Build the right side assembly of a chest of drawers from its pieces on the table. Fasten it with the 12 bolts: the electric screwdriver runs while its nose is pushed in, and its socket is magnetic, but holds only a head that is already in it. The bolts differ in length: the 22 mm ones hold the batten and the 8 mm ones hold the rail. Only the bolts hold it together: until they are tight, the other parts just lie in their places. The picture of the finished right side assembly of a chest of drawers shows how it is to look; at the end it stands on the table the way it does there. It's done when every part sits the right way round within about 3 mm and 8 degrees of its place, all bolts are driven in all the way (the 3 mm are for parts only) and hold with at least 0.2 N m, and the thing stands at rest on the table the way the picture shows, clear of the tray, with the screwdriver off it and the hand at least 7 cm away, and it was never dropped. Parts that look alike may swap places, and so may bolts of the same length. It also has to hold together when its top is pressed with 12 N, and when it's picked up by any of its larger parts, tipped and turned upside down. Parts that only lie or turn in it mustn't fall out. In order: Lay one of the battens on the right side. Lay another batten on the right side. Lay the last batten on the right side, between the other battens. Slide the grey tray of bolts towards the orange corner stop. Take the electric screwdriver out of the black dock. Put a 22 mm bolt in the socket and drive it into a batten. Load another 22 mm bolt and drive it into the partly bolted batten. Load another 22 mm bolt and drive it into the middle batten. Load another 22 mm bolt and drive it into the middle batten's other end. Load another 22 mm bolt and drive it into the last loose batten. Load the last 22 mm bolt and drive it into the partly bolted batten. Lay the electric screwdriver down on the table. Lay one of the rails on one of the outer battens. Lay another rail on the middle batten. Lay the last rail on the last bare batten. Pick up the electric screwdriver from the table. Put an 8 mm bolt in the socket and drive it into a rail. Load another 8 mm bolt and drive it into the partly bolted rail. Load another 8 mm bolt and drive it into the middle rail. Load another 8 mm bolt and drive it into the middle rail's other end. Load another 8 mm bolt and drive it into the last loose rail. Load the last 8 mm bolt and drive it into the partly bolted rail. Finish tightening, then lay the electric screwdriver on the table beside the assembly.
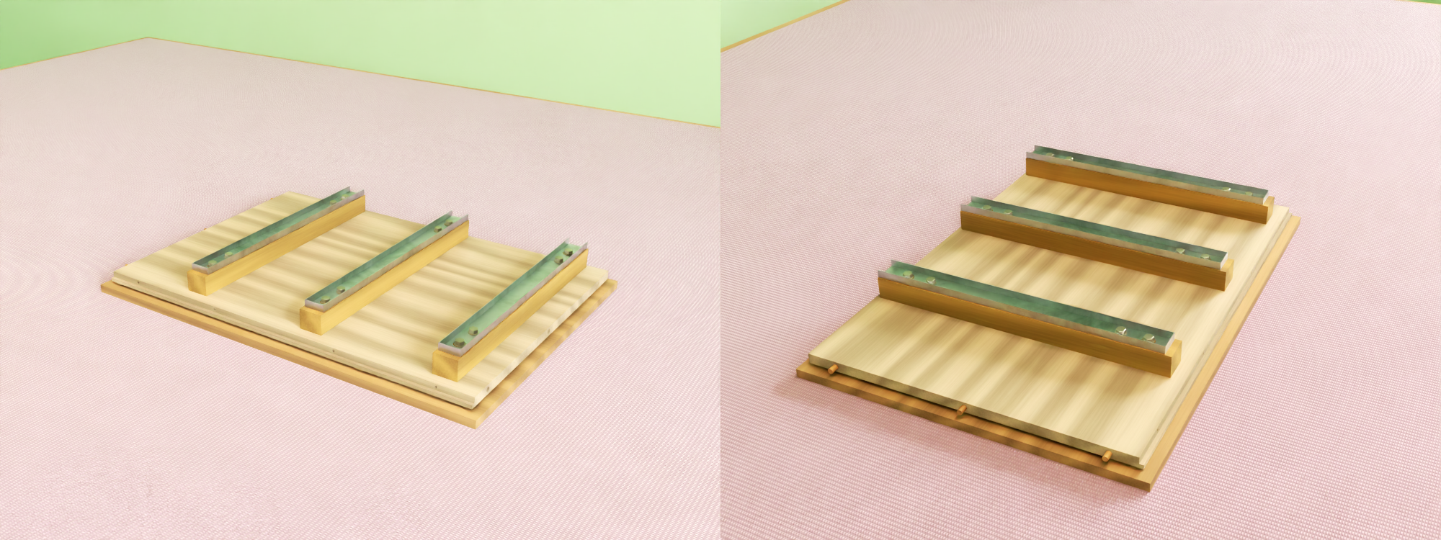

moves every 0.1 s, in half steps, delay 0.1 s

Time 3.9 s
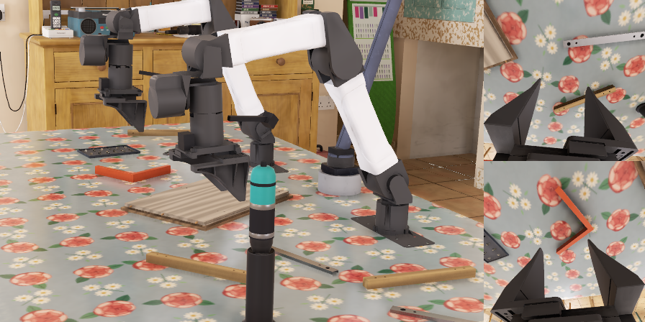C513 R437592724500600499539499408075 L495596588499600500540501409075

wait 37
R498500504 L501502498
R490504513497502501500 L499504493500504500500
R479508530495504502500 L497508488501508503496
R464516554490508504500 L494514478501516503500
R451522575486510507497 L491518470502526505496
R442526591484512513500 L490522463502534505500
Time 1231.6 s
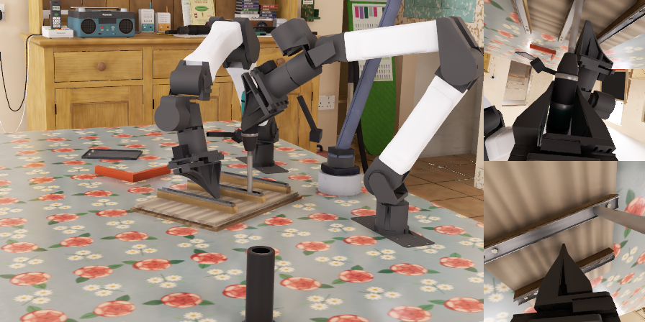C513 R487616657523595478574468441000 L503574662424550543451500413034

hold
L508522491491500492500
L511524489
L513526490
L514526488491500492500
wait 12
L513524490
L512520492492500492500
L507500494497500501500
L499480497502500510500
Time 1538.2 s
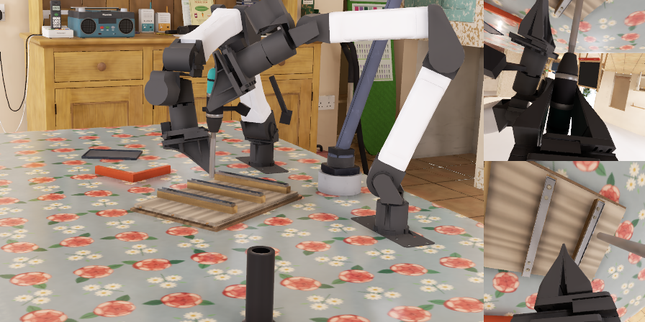C513 R485603657517596476493477403000 L486561643413544523474500403034

R513568460517534527500 L518514479501502509500
R497564472 L498508488500504511500
R487554484 L489500495
R486538487 L483486499
R487524490
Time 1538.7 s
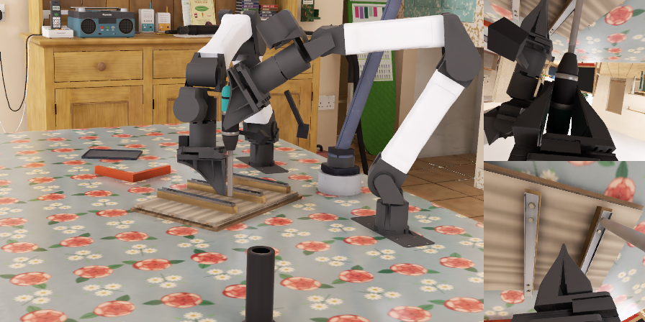C513 R490614652503599485481486403000 L492569638415548521476500403034

L481470505
hold
hold
hold
hold
R496504498
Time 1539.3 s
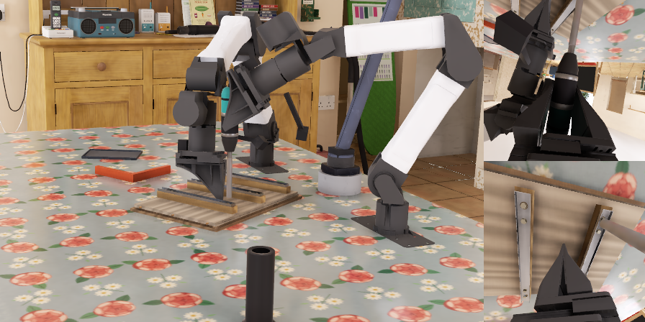C513 R489615651501599484480484403000 L492569638414547522475500403034

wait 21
L481472503
L481474498
L480478496
L479480493
hold
hold
L481472505
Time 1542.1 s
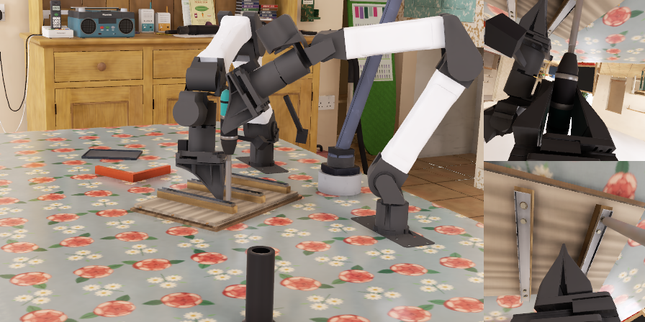C513 R489615651501599484480484403000 L491571636414547522475500403034

L481472505
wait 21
L483474504
L484478502
hold
hold
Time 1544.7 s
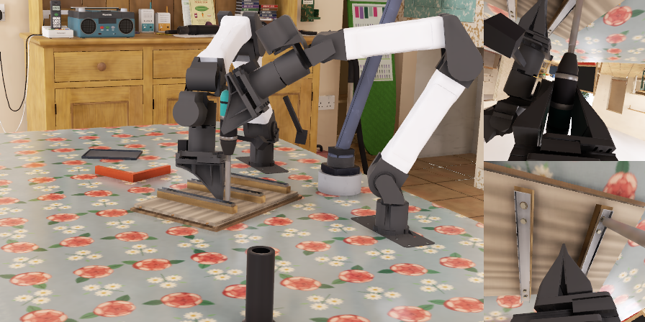C513 R489615651501599484480484403000 L491571636414547522475500403034

L483472504
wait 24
L481470505
L479468504
L479470504
L481472505
L481472505
L481474505
L483476504
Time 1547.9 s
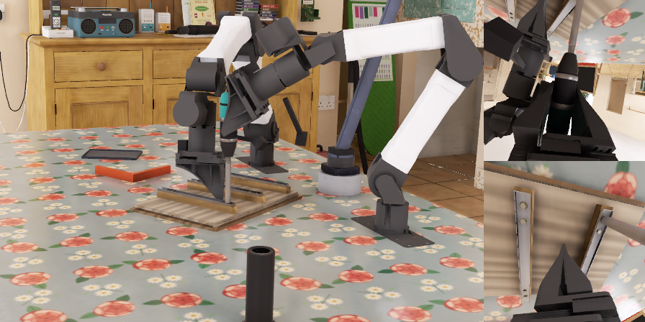C513 R489615651501599484480484403000 L491572636414547522475500403034

L483478504
hold
hold
L484474502
hold
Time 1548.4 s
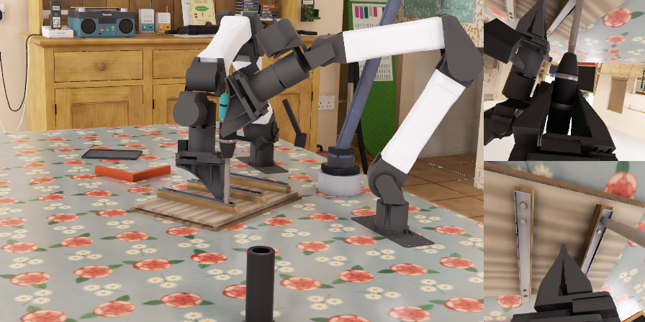C513 R489615651501599484480484403000 L491572636414546522475500403034

hold
hold
hold
hold
hold
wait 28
